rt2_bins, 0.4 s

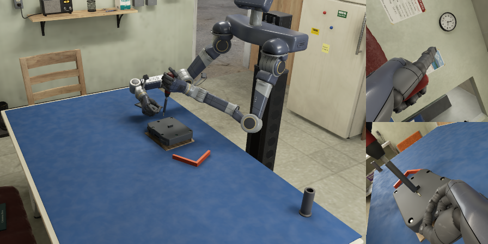R 503 -139 846, -62 65 -43, 73 68 -2, 0, tips 18 41 102, 19 54 104, 6 43 70, -10 40 62, -21 39 56. L 518 -99 1083, 48 -76 43, -78 -60 -20, 0, tips 69 -94 79, 21 -46 89, 5 -35 79, -11 -29 65, -27 -39 72. Base. Camera 1361 1496 1728, -46 -76 -45, -86 51 2

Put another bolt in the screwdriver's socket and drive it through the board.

0 137 146 131 88 97 157 246 127 121 131 127 134 131 128 128 132 128 128 132 127 128 132 159 157 128 135 135 168 254 128 128 128 128 128 128 128 128 128 128 128 128 128 128 128 128 128 128
